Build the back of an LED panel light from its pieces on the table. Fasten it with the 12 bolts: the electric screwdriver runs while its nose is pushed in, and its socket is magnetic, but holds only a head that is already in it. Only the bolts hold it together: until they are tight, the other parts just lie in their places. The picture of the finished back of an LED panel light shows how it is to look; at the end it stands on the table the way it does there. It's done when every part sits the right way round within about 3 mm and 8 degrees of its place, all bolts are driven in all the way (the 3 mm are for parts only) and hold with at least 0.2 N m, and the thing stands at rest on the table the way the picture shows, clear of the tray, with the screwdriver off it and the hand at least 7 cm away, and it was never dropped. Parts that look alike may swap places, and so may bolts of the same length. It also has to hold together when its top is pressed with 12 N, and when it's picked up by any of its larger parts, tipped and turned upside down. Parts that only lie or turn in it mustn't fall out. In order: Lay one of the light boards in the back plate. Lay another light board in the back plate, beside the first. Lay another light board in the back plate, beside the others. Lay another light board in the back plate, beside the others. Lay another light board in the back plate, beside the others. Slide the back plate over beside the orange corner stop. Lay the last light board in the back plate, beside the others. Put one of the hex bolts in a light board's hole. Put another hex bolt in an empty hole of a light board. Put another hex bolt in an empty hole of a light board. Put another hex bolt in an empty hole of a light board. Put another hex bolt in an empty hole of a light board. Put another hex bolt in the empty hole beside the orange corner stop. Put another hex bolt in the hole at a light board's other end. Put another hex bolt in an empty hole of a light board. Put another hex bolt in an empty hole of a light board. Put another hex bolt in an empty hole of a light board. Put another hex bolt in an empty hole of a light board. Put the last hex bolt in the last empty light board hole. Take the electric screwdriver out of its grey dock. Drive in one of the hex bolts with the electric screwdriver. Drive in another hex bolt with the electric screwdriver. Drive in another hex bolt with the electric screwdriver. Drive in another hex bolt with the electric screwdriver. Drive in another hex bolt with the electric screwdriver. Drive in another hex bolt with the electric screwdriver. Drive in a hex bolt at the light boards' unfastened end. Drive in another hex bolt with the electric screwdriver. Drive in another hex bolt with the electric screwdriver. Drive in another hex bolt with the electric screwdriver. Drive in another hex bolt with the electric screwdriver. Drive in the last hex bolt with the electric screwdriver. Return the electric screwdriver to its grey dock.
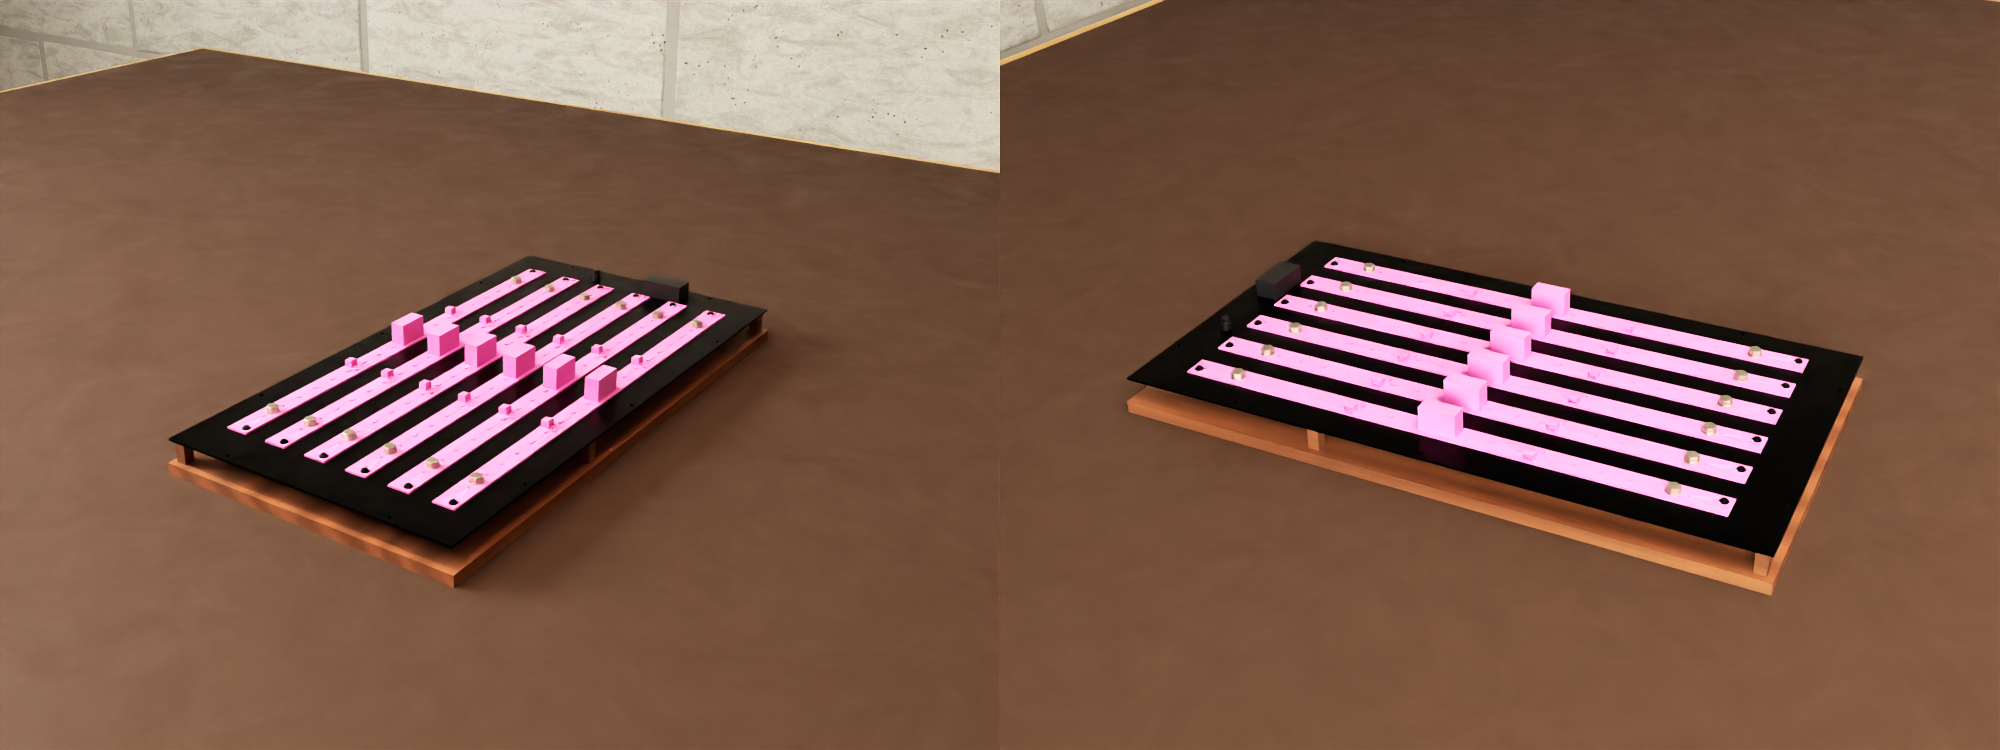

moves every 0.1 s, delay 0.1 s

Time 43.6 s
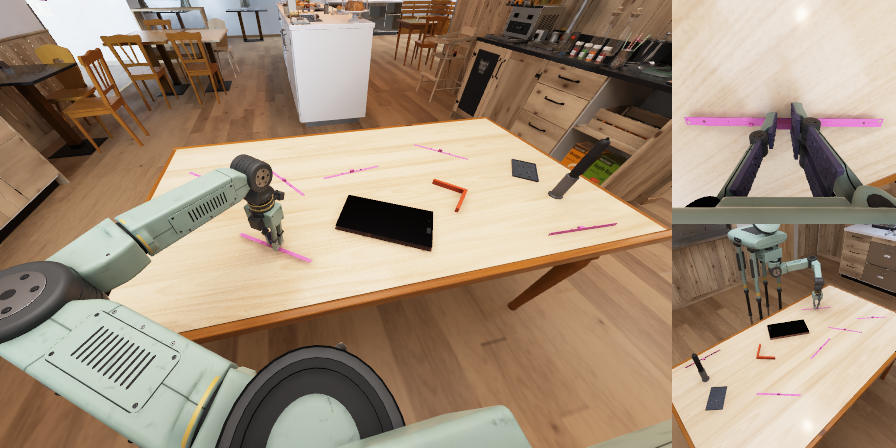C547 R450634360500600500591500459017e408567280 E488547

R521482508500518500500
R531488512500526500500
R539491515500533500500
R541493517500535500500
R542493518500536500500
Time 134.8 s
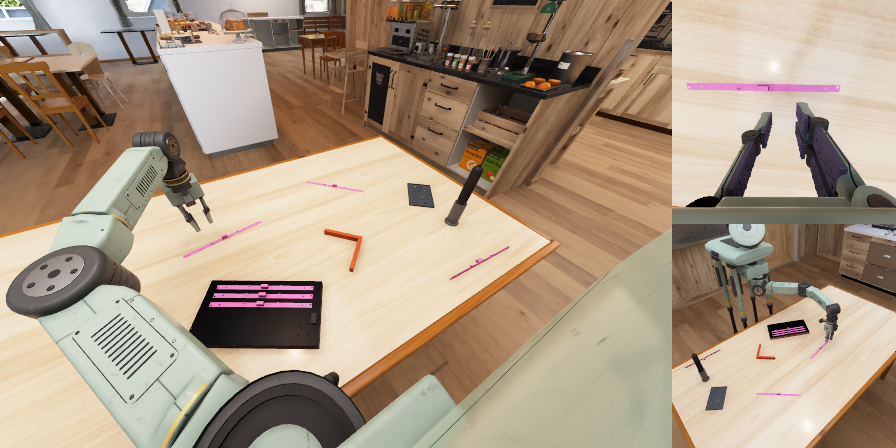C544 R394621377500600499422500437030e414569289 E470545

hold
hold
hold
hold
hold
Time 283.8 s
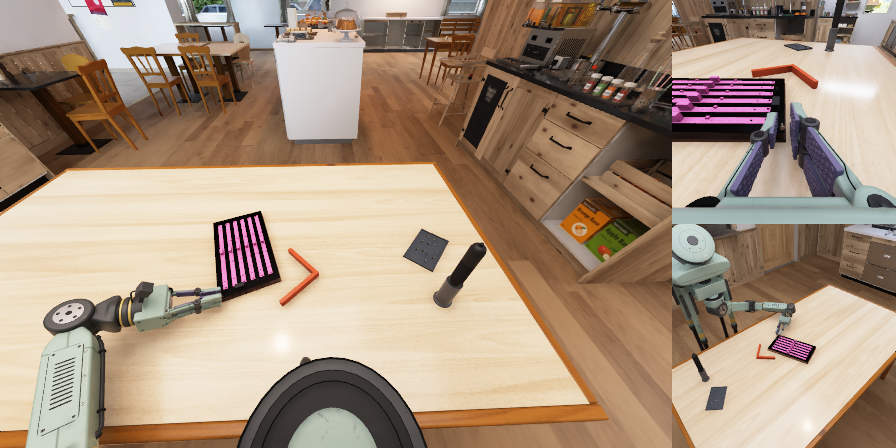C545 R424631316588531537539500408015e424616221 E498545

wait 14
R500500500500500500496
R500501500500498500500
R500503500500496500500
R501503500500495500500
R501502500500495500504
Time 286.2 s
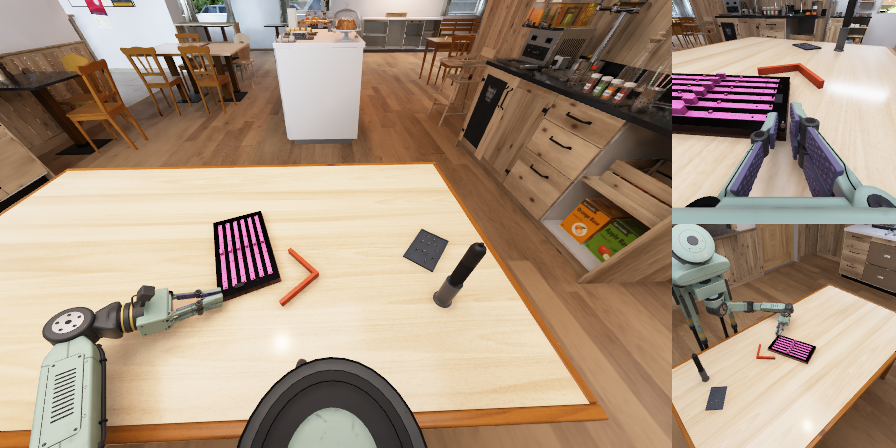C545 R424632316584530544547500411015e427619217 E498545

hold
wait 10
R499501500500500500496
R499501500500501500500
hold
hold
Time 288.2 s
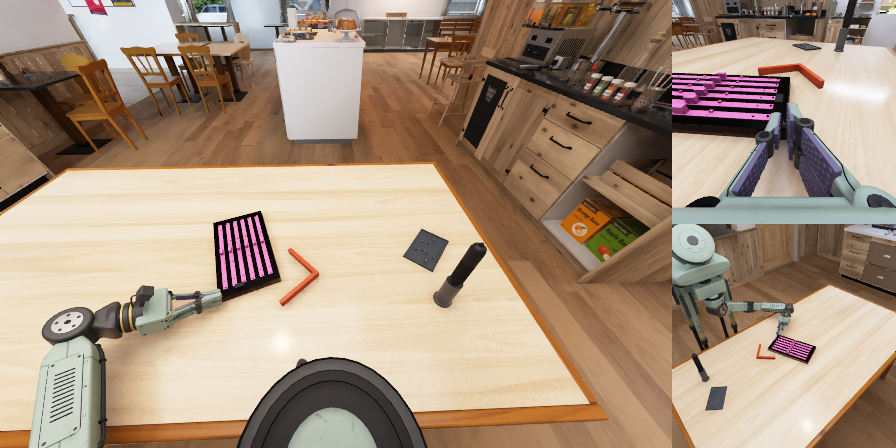C545 R423632316585531543545501411006e427618218 E498545

hold
hold
hold
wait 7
R501499500499500502500
R501496501497500505500
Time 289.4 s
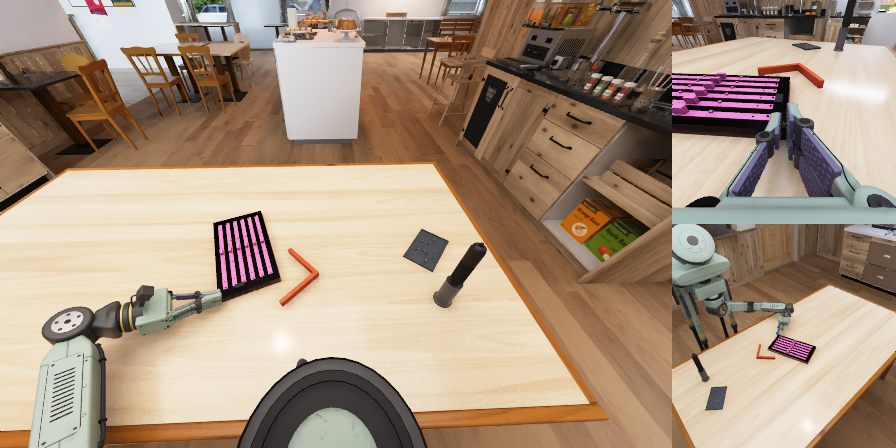C545 R424632316584532543545500411006e426618218 E498545

R501492501494500511500
R502488501491500518500
R504486502488498523500
R505486503486494525500
R506489505486486522500
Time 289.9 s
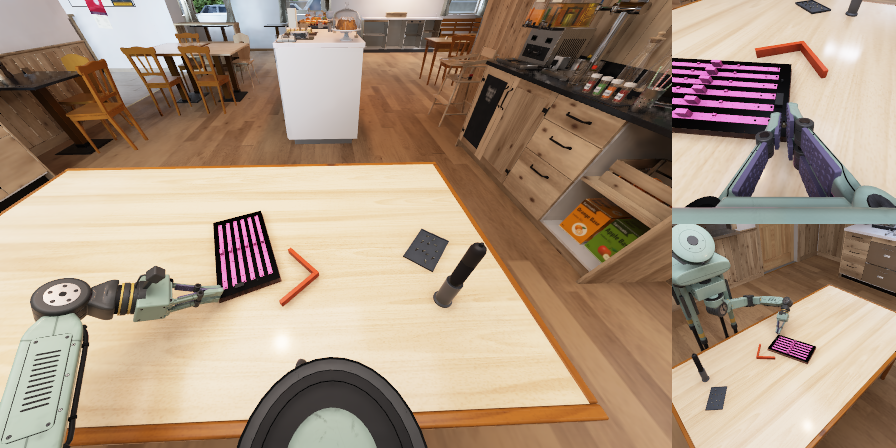C545 R425626317566565537549500413006e421602214 E498545

R507492507486478519500
R509495510487472515500
R510498512488469512500
R511499513487467510500
R511499514486467508500
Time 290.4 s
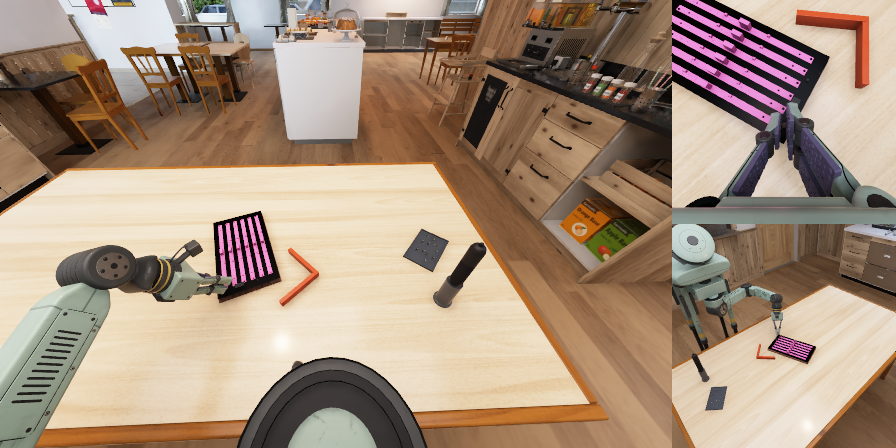C545 R430624323524589539585500448006e418580210 E498545

R509500515485467506500
R508502515484467504500
R506504516484467502500
R506505516484467500500
R506506514484468498500
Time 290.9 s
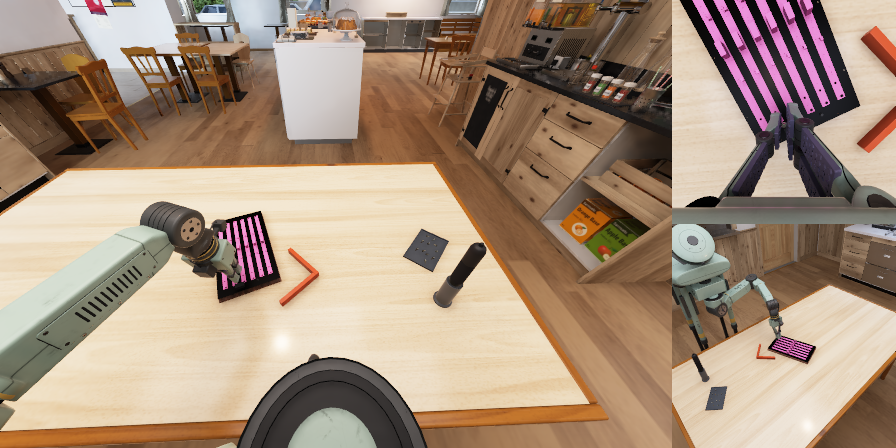C545 R434625331500599517600499507006e413558234 E498545

R505506512486472497500
R503505508491480498500
R501504505494488498500
R500503502497494499500
hold
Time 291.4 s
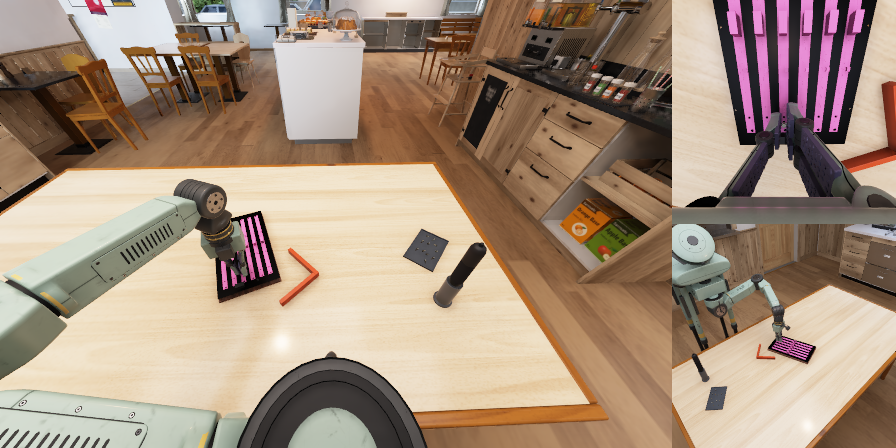C545 R436628335501600501592499539006e413555249 E498545

hold
hold
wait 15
R500501500
R499502501500500499500
R499503501
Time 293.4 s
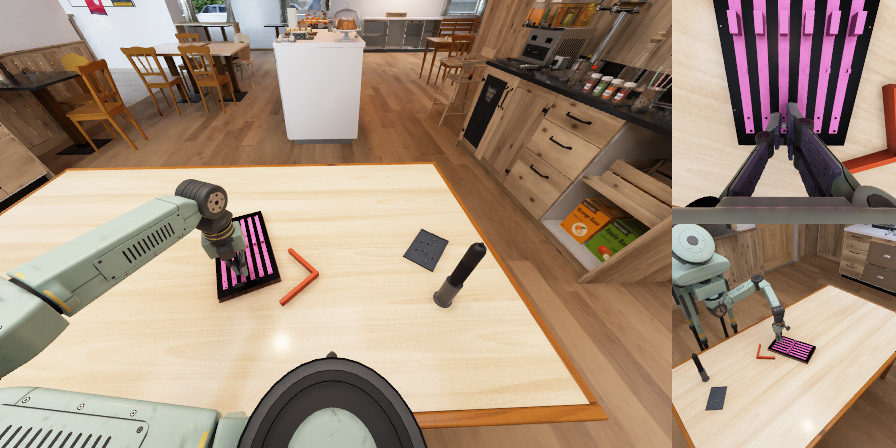C545 R436628336501600501592499539006e413556249 E498545

R499503501499500499500
R500503501
R500502501500500499500
R499502501
R499501500
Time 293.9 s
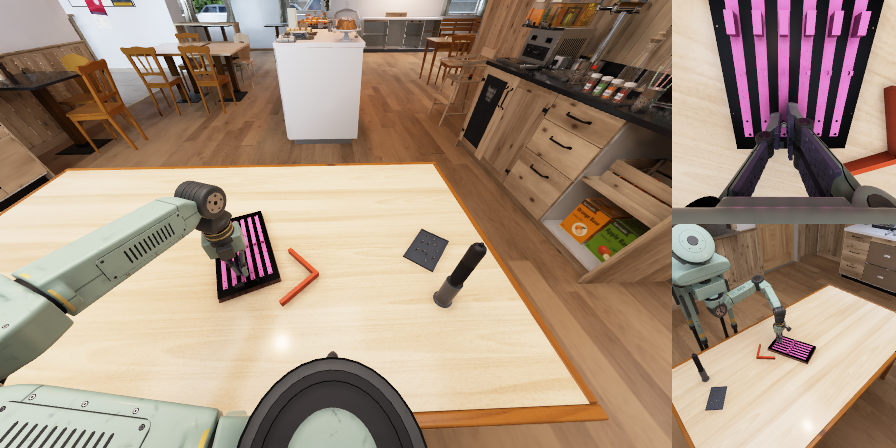C545 R435630336502600500592498539006e413557249 E498545

hold
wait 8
R500500500500500499500
hold
hold
hold
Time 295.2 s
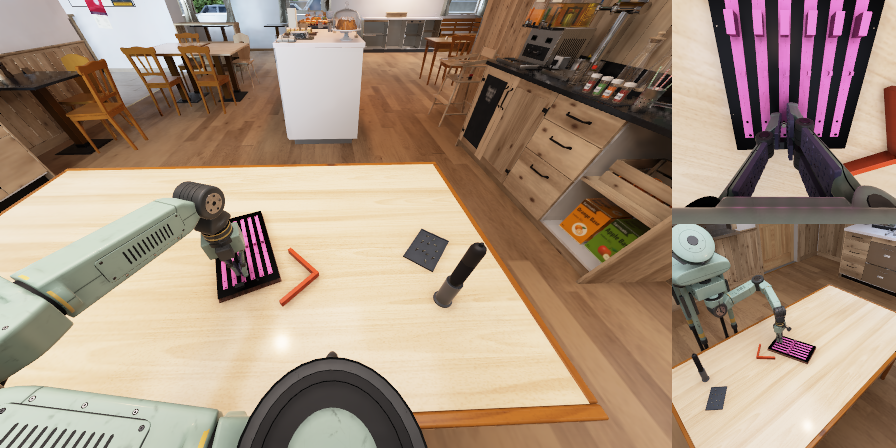C545 R435630336503600500592497539006e413557249 E498545

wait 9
R500500500499500499500
R500499500
R500500500
hold
R500502500
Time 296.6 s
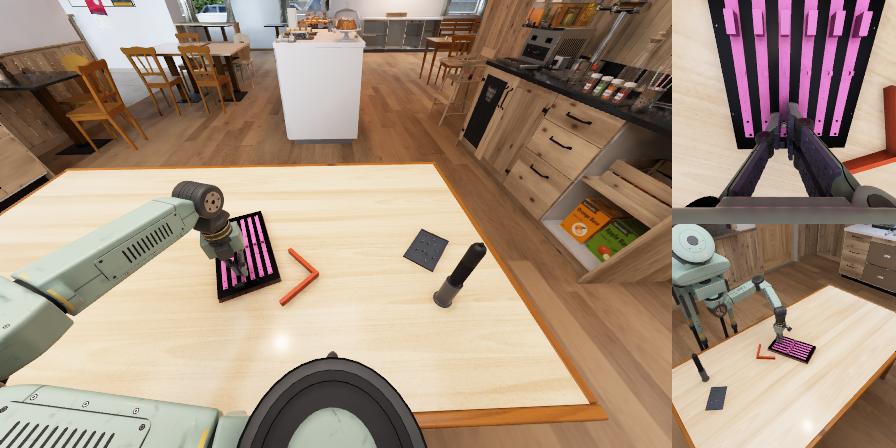C545 R435630336504600500592496539006e413557249 E498545

hold
R501502500
R501502499
R500503499
R499504500
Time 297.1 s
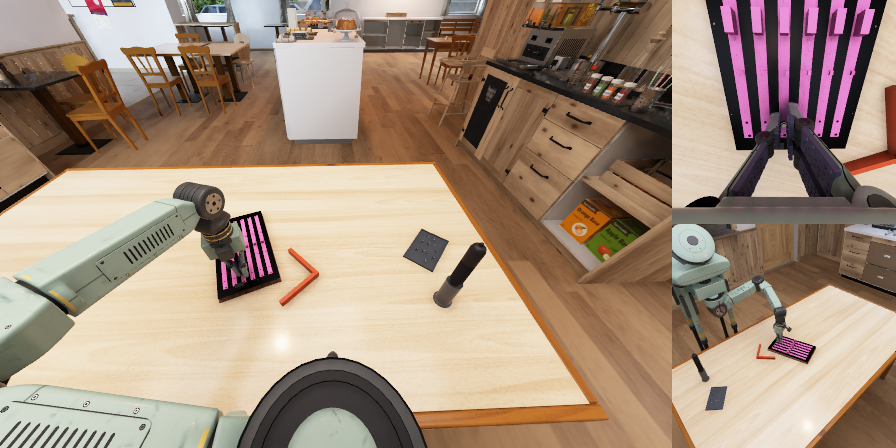C545 R435631336504600500592496539006e413558249 E498545

hold
R500502501
R500503500
R500500500
hold
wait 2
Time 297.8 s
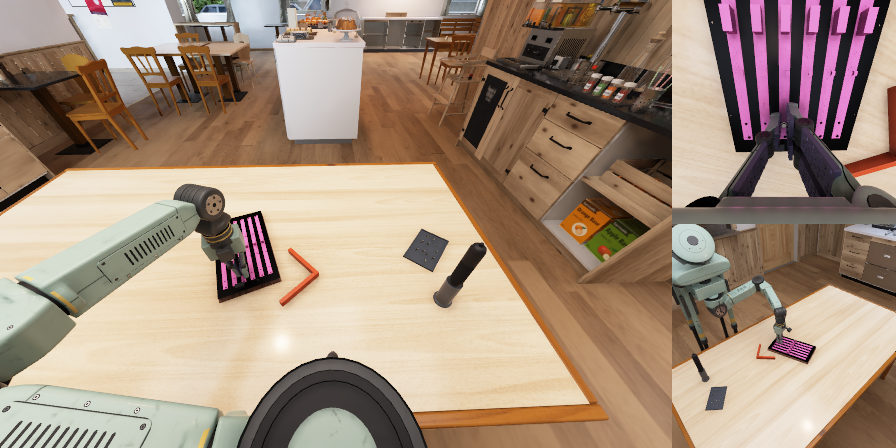C545 R435631336504600500592496539006e413558249 E498545

hold
hold
hold
hold
R500500500500500500503
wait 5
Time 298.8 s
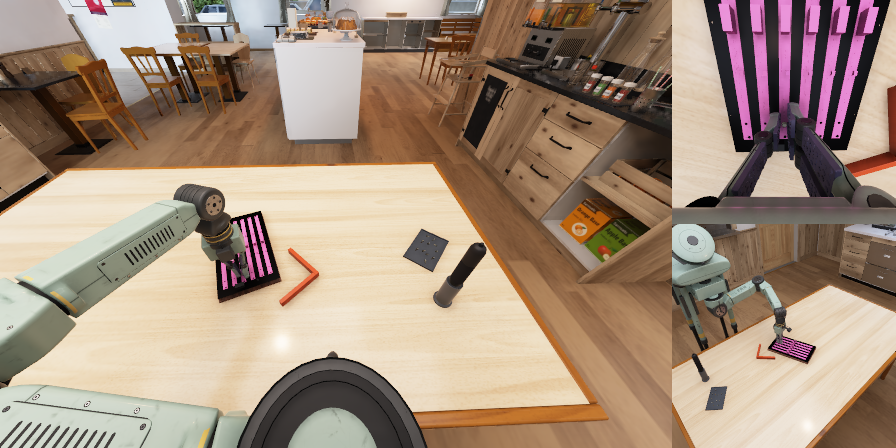C545 R435631336504600500592496539008e413558249 E498545

R500499500500500500503
hold
hold
hold
hold
hold
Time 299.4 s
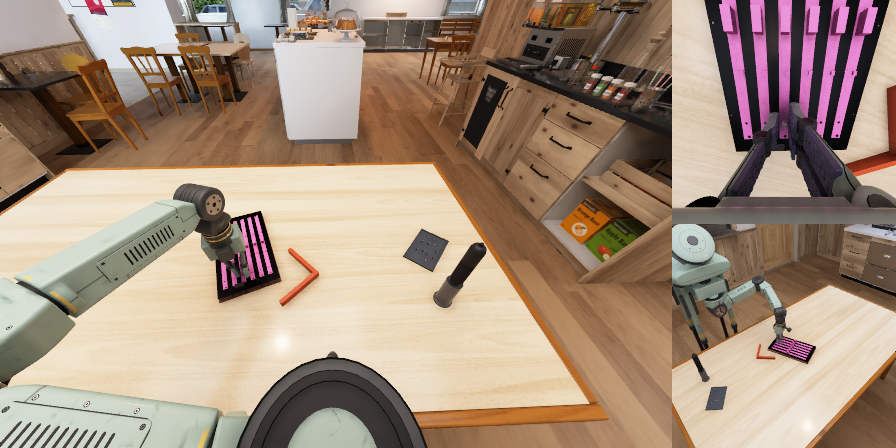C545 R435631336504600500592496539011e413558249 E498545

hold
hold
hold
hold
hold
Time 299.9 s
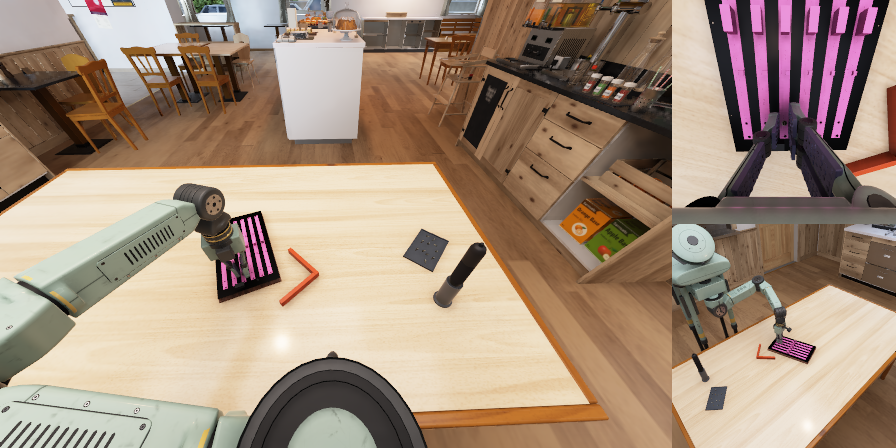C545 R435631336504600500592496539011e413558249 E498545

hold
hold
hold
hold
hold
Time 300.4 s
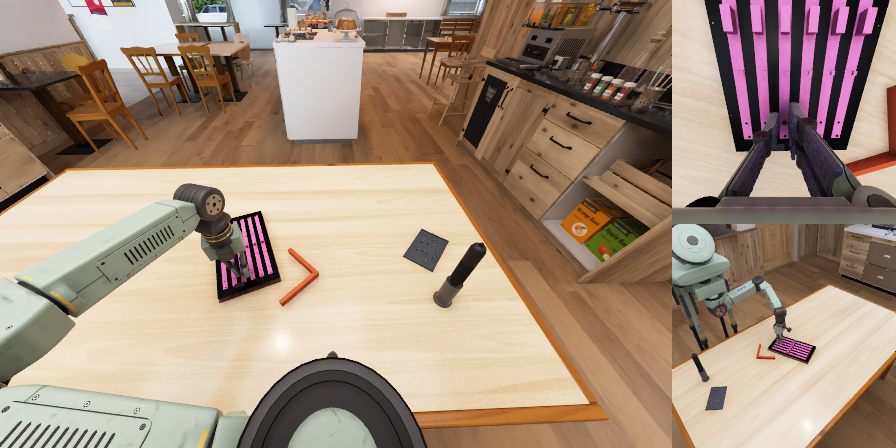C545 R435631336504600500592496539011e413558249 E498545

hold
hold
hold
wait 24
R501498500
R502495500
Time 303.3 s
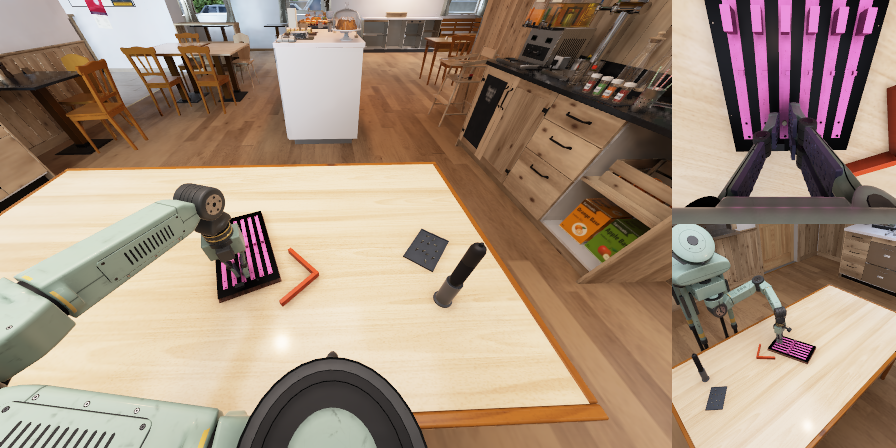C545 R435631336504600500592496539011e413558249 E498545

R510490502499503500500
R520487503499506500500
R532487506498509500500
R540489506497510500500
R545490506497512499500
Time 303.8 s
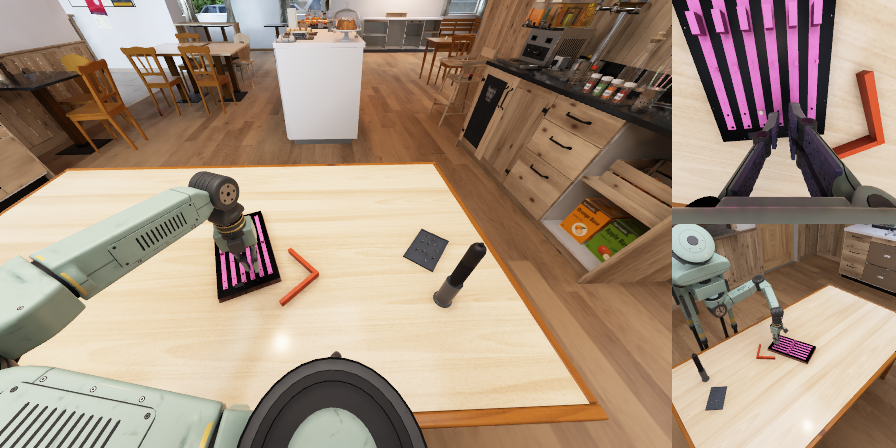C545 R448625338504600496596498528011e414554257 E498545

R547489506497513499500
R548489507497513499500
R546491509497512500500
R544493510497512500500
R543494510497512500500
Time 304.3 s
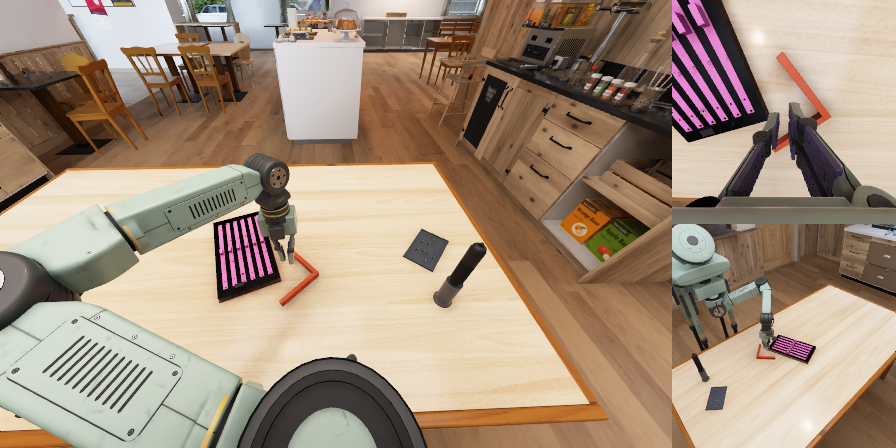C545 R473620342502599490600498505011e420550275 E498545

R545496509497513500500
R547498507497513500500
R549499507497513500500
R548499508498512500500
R549501509498513500500
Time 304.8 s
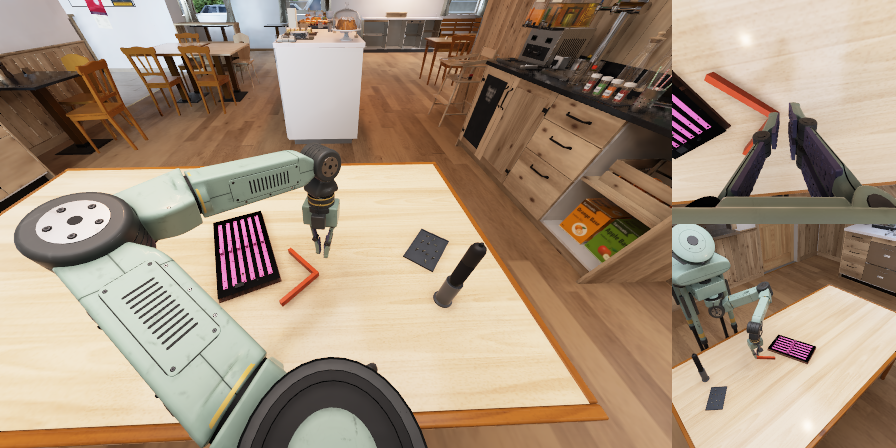C545 R498618346498599484598499481011e432549297 E498545

R549504508498513501500
R549505507497513501500
R547506507497512501500
R546508507498512501500
R546510506498513501500
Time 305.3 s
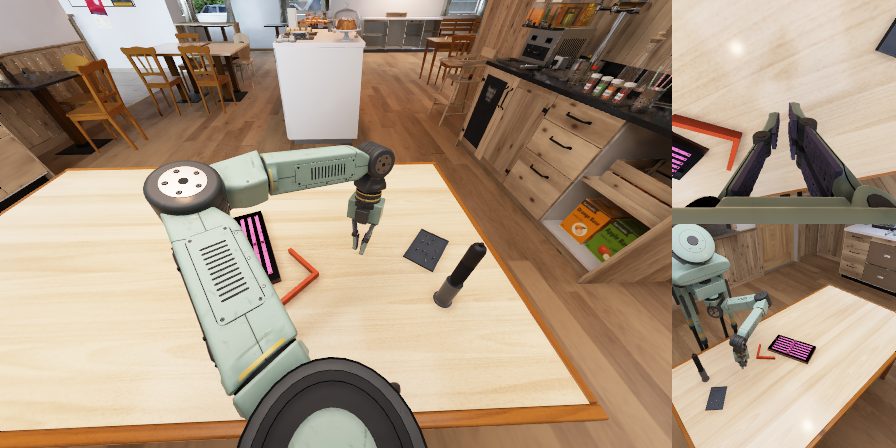C545 R524621351492598480591499459011e452551317 E498545

R546511506498513501500
R548511507499512501500
R548511507499512501500
R546510507498512501500
R544510507499512501500
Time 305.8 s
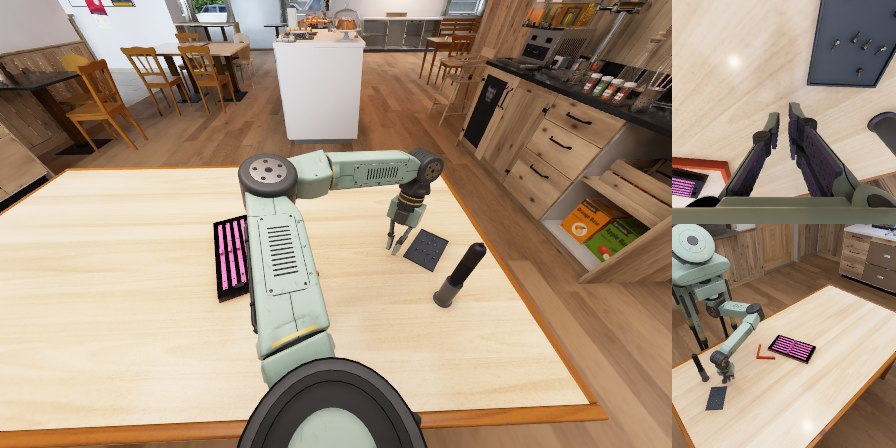C545 R550627354484596478579499438011e478557330 E498545

R541510507499511502500
R533508506499509502500
R523506504500506500500
R512504502
R504501501501501500500
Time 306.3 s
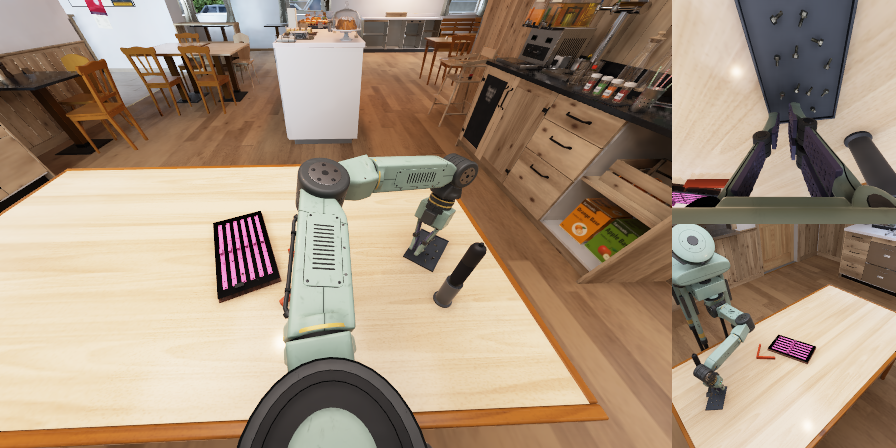C545 R565631357479596479569499428011e496561334 E498545

hold
hold
hold
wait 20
R500501500
R500502500
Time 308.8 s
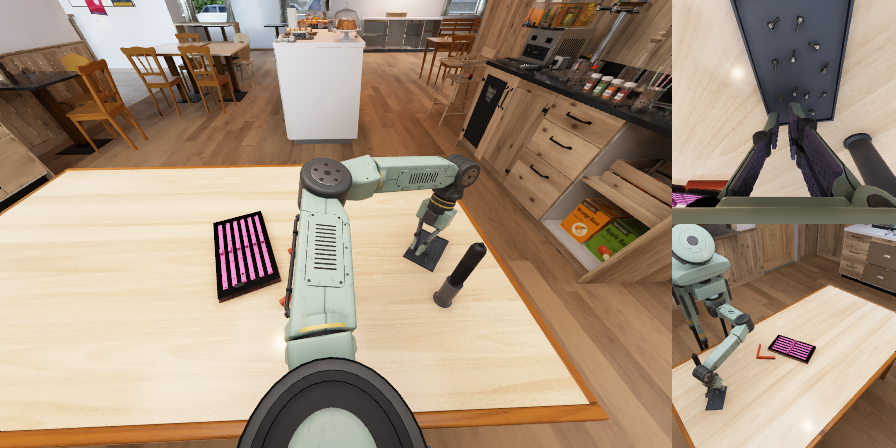C545 R565631357479596480569500428011e496561334 E498545

R500504500
R501504500
R502503500
R502502500
R501502500
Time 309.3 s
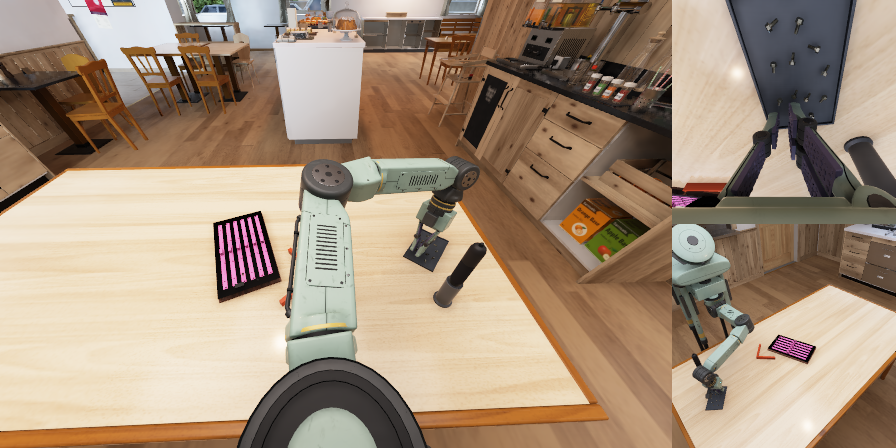C545 R566632357479596480569500428011e497562334 E498545

R500502500
R501501500
R503501502
R505500503
R505500504
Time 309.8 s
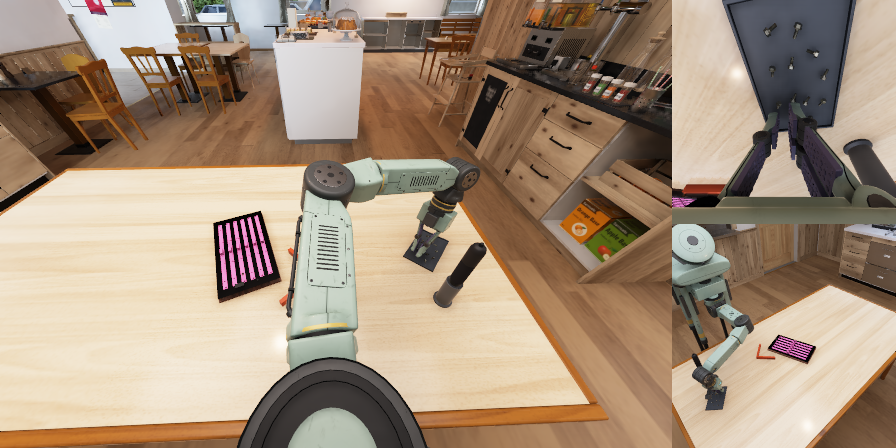C545 R567633357479596480569500428011e498562334 E498545

R504500505
R504500505
R504500504
R504500504
R504500504
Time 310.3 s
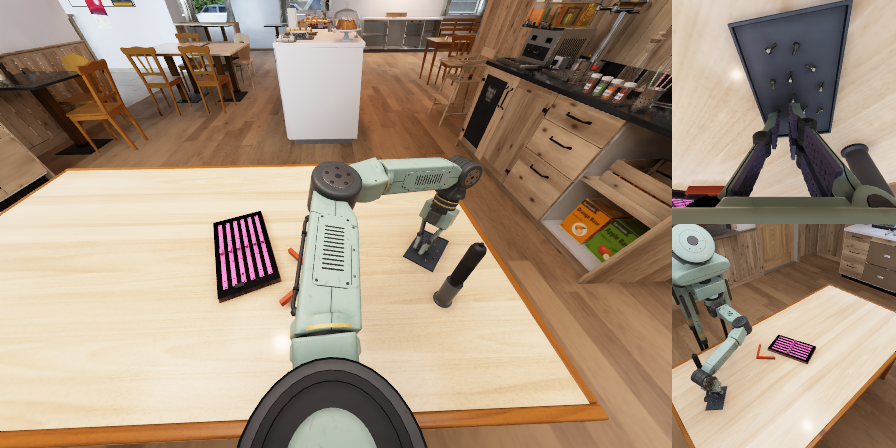C545 R569633360479596480569500428011e502563334 E498545

R504500504
R504499503
R502497501
R500495500
R499494500
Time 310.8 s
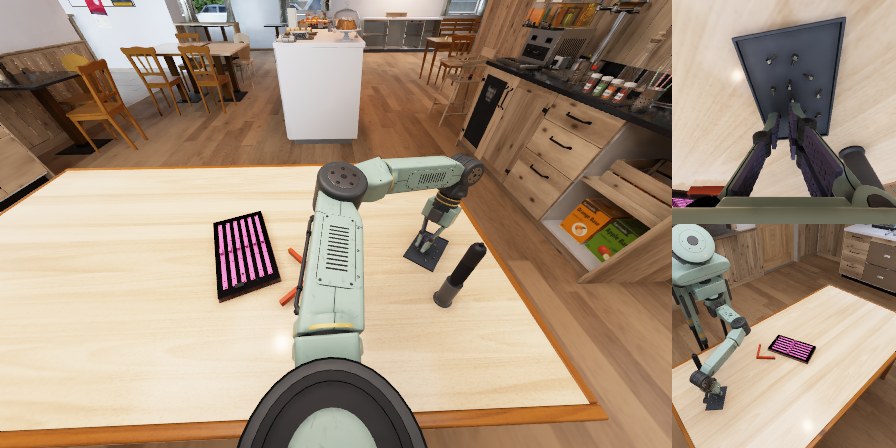C545 R571632361479596480569500428011e503562334 E498545

R499494499
hold
R500499500
hold
hold
hold
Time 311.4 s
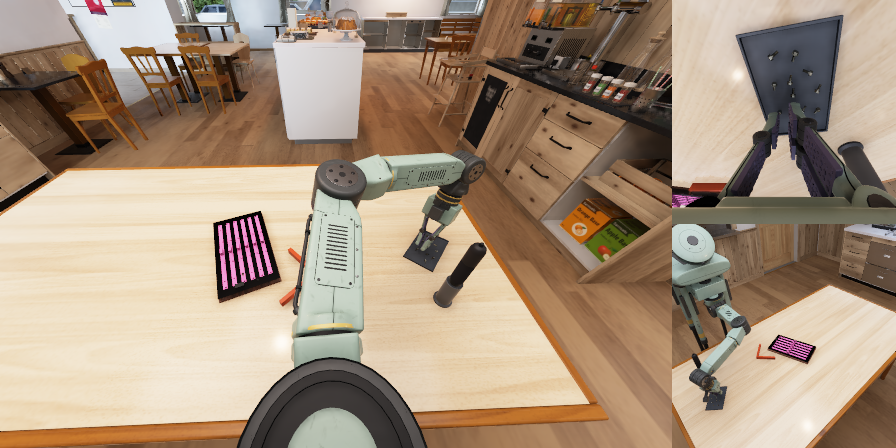C545 R570630361479596480569500428011e503562334 E498545

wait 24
R500500500500500500507
R501500500501502499500
R502499500502505497500
R504499501505510494500
R505501502507516491500
R506502502508520489500
R506503502507520488500
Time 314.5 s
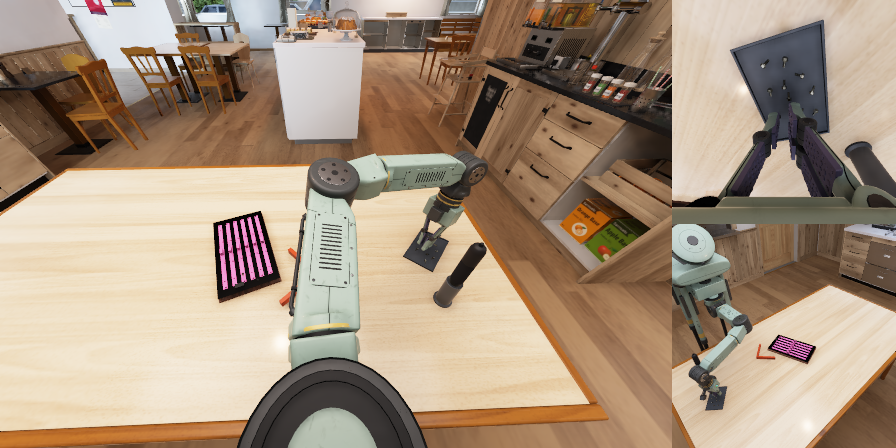C545 R572631361486599491555500416015e496560334 E498545

R505503501505517489500
R503503501503512492500
R502502500502507495500
hold
hold
